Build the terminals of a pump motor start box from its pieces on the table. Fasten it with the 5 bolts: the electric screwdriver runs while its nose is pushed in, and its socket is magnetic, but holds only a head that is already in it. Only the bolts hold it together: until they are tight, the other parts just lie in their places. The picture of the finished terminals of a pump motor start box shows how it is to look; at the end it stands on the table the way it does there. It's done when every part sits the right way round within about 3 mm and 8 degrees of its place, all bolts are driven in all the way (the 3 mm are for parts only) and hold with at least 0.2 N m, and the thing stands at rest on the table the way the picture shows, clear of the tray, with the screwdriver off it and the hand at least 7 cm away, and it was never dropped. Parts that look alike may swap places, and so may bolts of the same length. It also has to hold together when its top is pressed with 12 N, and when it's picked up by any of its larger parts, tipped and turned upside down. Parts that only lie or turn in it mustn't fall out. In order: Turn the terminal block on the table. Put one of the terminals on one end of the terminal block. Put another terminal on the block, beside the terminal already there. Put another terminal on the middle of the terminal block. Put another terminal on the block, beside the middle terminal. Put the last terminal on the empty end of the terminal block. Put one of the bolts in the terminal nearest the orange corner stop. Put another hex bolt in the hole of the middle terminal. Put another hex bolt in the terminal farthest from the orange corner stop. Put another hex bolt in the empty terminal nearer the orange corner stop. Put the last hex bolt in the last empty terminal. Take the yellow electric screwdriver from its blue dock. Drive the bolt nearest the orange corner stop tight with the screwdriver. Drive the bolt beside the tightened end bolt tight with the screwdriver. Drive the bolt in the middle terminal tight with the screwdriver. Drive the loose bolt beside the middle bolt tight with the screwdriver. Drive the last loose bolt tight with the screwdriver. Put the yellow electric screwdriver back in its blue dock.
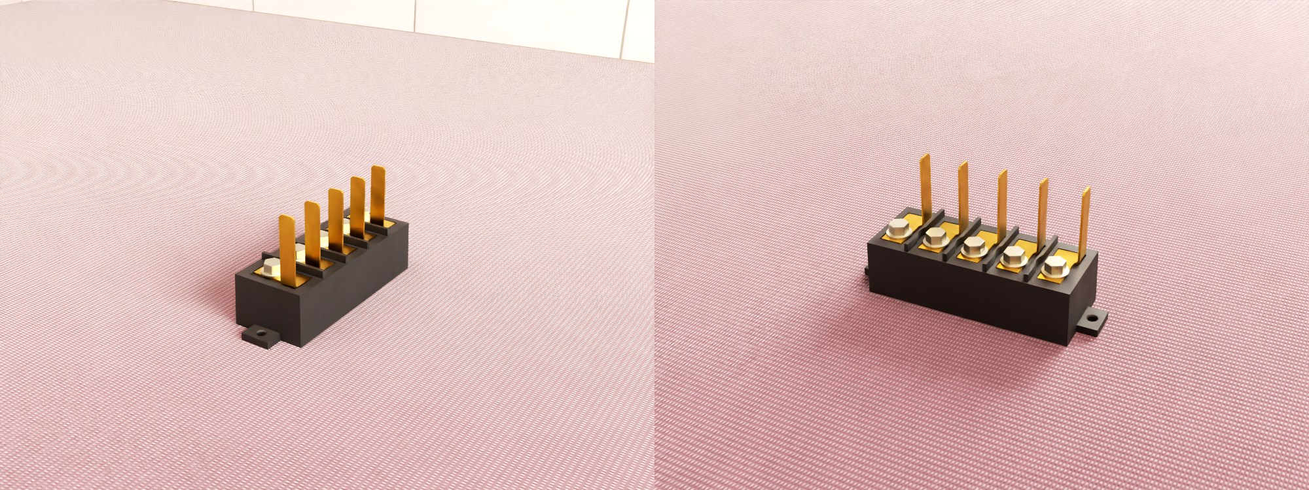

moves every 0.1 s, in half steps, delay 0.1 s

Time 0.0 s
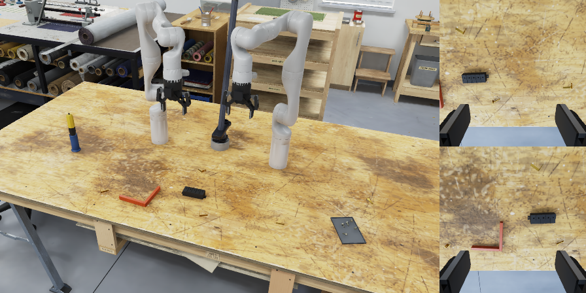C532 R456684608500600499595500467085e424597680 L524679593500600500595500467085e583596645

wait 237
R498500500 L498502500500498500477
R494498501 L496506500500496500500
R481494506 L490516497500490500500
R460490514 L479534494500480500500
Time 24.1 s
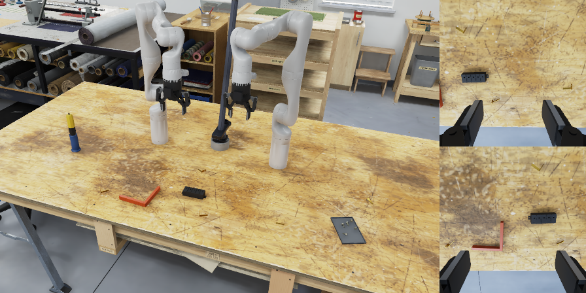C532 R454683609500600499595500467085e424597681 L523680593500600500596500471063e582596644

R444488518 L467552491500468500500
R435486521 L459566490500460500500
R437486522 L455574487500456500500e453504473
R450488517 L451580487500452500500
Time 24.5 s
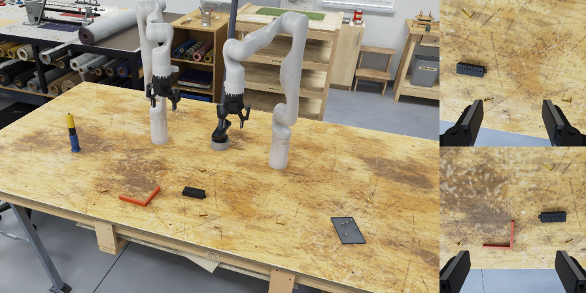C532 R441680613500600499595500468085e423596689 L515693591501600500600499497062e575596638

R465490510 L445584484498448502500e430510479
R483494506 L445586484498446502500
R492498503 L447584484498446502500
L447588486500446502500
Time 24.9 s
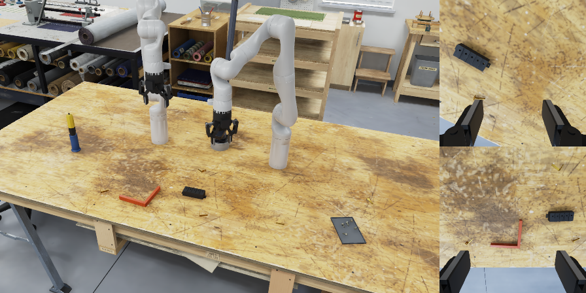C532 R436679614500600499595500467085e423596692 L504711587501600500593499536062e559599632

L445588488500448502500
L447588486500448502500
L449586487498448502500
L449584487498446502500e417538485
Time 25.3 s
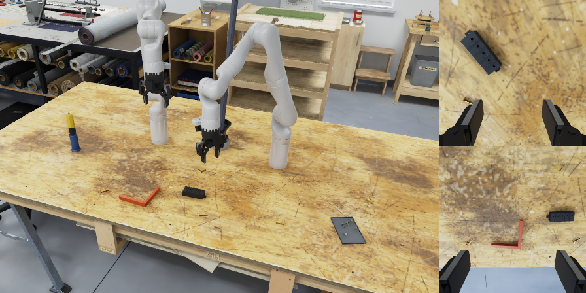C532 R436679615500600499595500467085e423596692 L493730585501600500573499569062e541605626

L447584488498448502500
L447582484498448502500
L449576487500452502500
L459562490500460502500
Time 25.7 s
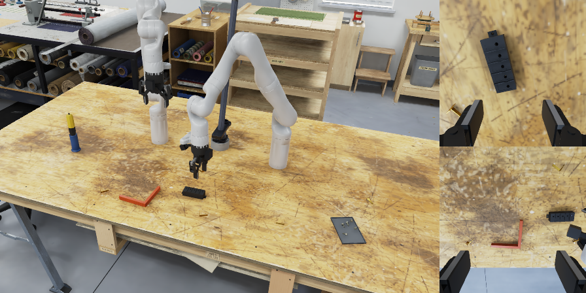C532 R436679615500600499595500467085e423596692 L482747582501600500542499591062e524616623

L471548491500472502500
L481528494498484504500
L492512497
L498502500500498502500
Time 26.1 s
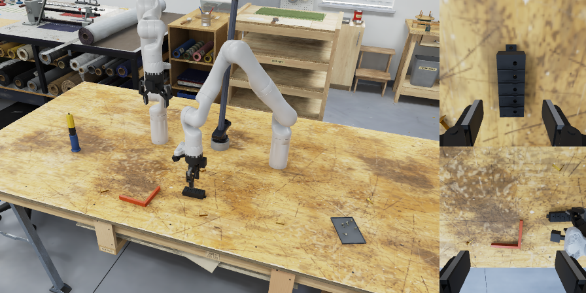C532 R436679615500600499595500467085e423596692 L477755581500600500529500596062e518620621

hold
hold
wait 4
L498502500
L500504498
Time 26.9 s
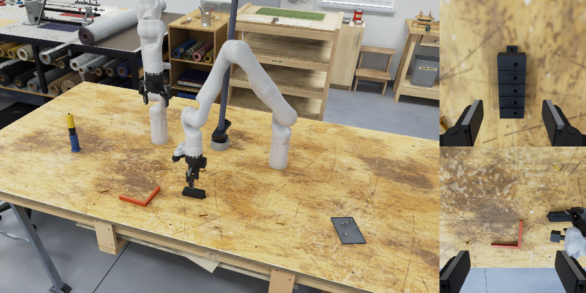C532 R436679615500600499595500467085e423596692 L477755581500600500528500596062e518620621

L500512498
L500524498e484514498
L500538498
L502544498
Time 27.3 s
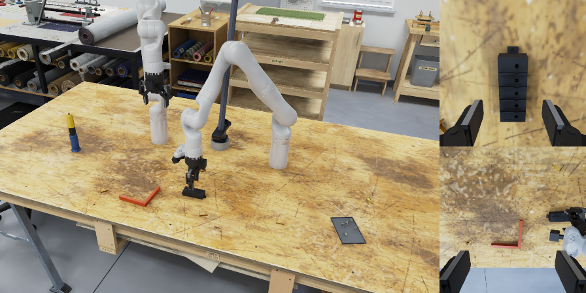C532 R436679615500600499595500467085e423596692 L477758581500600500528500596062e515623620

L502542498
L500534500
L500524500
L500512500
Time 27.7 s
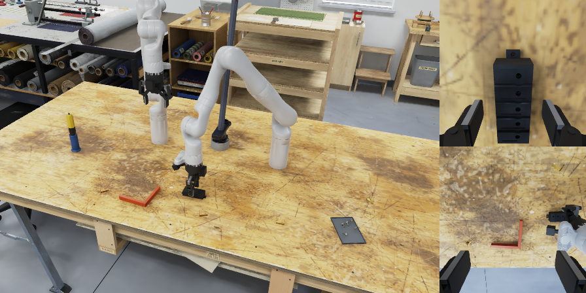C532 R436679615500600499595500467085e423596692 L477766580500600500528500596062e512627618

L500506500
hold
L500500500
L500500500500500500471
hold
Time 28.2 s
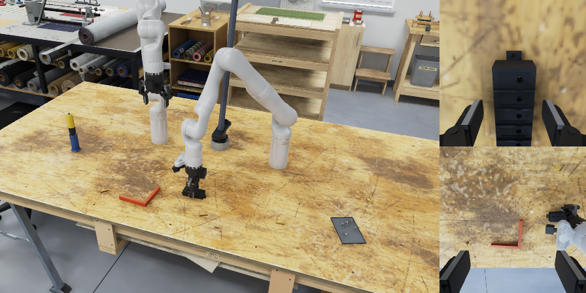C532 R436679615500600499595500467085e423596692 L477768581500600500528500596062e512627617

hold
hold
hold
L500502498500500500495
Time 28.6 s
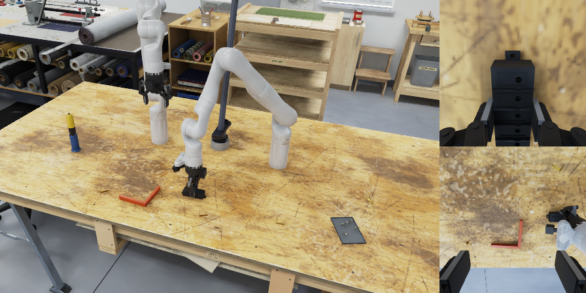C532 R436679615500600499595500467085e423596692 L477767581500600500528500596036e512627617

L500500500
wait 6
L500496500
L500492500500506500500
L498486502500514500500
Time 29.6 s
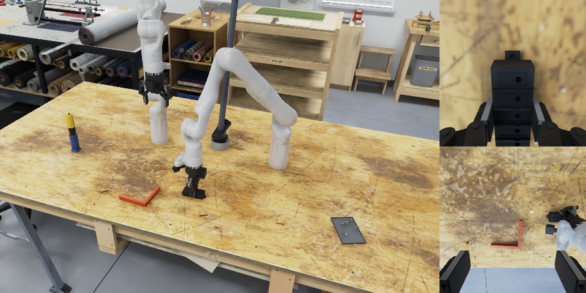C532 R436679615500600499595500467085e423596692 L477767581500600500529500596036e512627617

L494488503500528500500
L490490503500542500500
L488494503500554500500
L486496503500562500500
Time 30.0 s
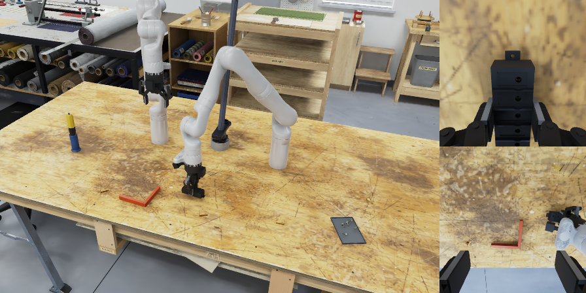C532 R436679615500600499595500467085e423596692 L476765581500600500551500586036e514625615

L488500503500562500500e503502486
L490502503500558500500
L490506503500548500500
L492508501500536500500
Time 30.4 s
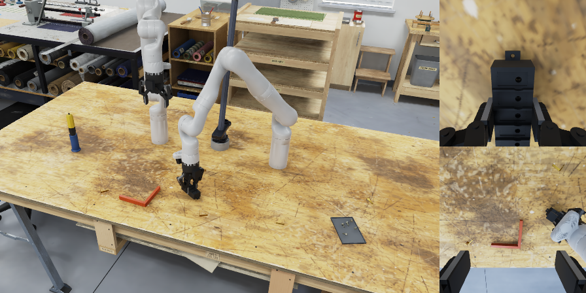C532 R436679615500600499595500467085e423596692 L473765582500600500583500556036e515626612

L496512502500520500500
L498512500500508500500
L500508500
L500506500
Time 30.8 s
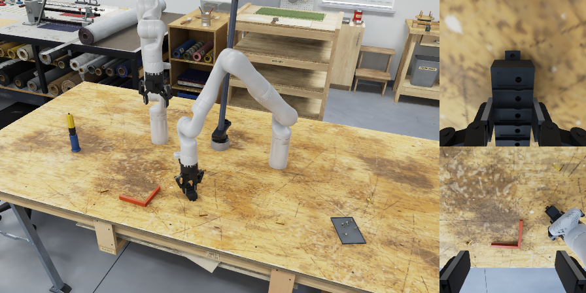C532 R436679615500600499595500467085e423596692 L472767582500600500590500544036e514627610

hold
L500502500
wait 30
L500502500500500500520
hold
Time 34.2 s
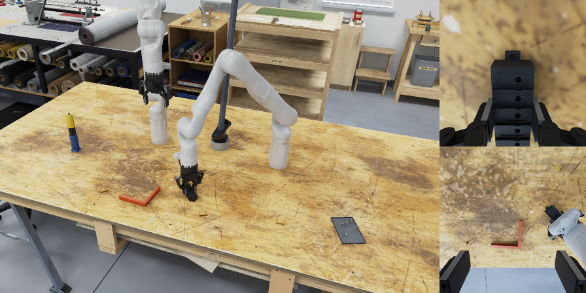C532 R436679615500600499595500467085e423596692 L472767582500600500590500544036e514627610

hold
hold
hold
hold
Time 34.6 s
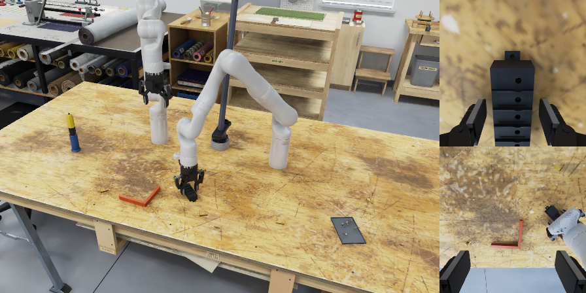C532 R436679615500600499595500467085e423596692 L472768582500600500590500544056e514628610

R498502500500502500460
R496506498500504500460 L500496500
R487516493500514500460 L500490502
R473532487500528500500 L498480502
R460550482500542500460 L498470502
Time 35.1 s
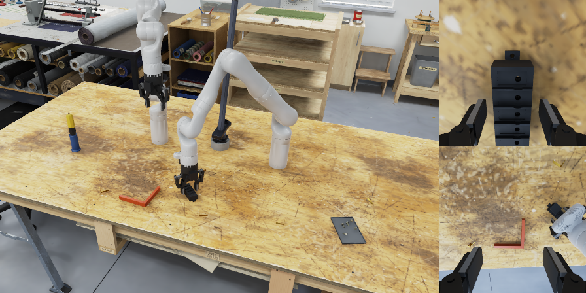C532 R433682613500600500590500457044e423596690 L472766582500600500590500544056e515626611

R450562477500556500468 L498462500
R442570474500564500500 L500462500
R441574472498564500500 L500470500
R441576470498566500500 L498480500
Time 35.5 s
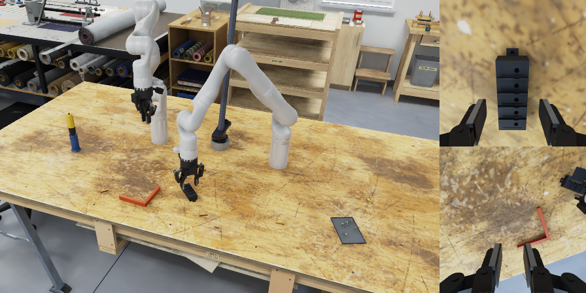C532 R422697608500600500564500423012e421597683 L472758582500600500590500544056e519623613

R439578470498566500500 L500490500
R439580470500566500500 L500494498
R437578471498566500500
R437578471498566502500
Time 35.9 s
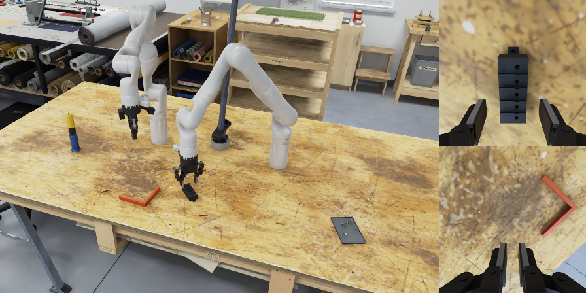C532 R409714601500600500520500402012e417600671 L472757582500600500590500544056e520622613

R437576469498566502500
R439578470498566500500
R437578471498566500500
R436578473498566500500
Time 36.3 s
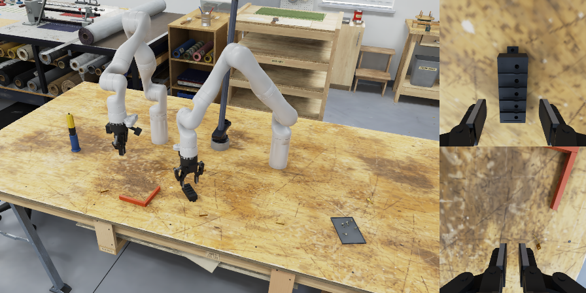C532 R396731595500600501471501404012e412605657 L472757582500600500590500544056e520622613

R437576469498566502500
R437574469500566502500e485542428
R439574470500564500500
R443572472498562500500
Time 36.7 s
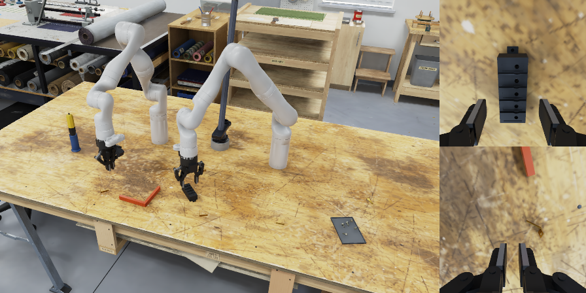C532 R382747589500600501430501429012e408615641 L472757582500600500590500544056e520622613

R448564477498556502500
R458550482498544502500
R473532487498528502500
R487518493498516500500
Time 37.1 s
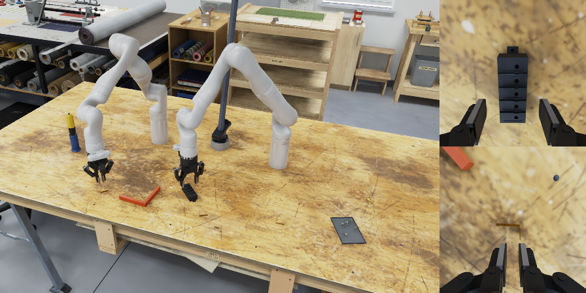C532 R373758585500600500410500456012e404623632 L472757582500600500590500544056e520622613

R496506496
hold
hold
hold
hold
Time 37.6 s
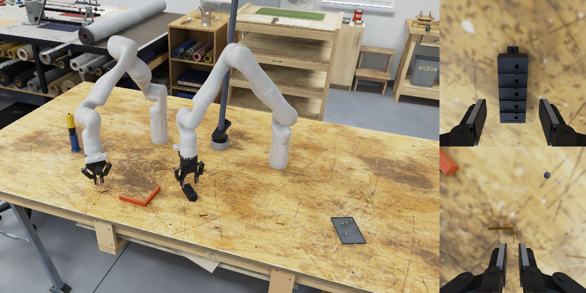C532 R373759585500600500409500459012e403623632 L472757582500600500590500544056e519622613

R500502500
R500504500
R500510500
R502520498502498500500
R502526498
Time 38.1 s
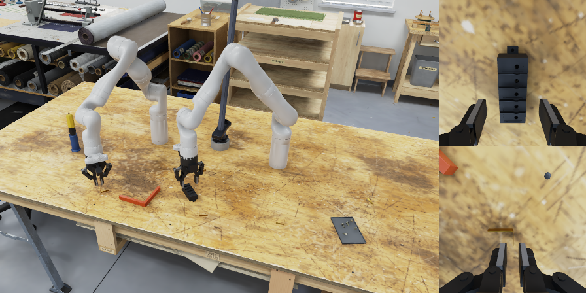C532 R373761584500600500409500458012e403624630 L472757582500600500590500544056e519622613

R502524496
R500516496
R500512498
R500506498
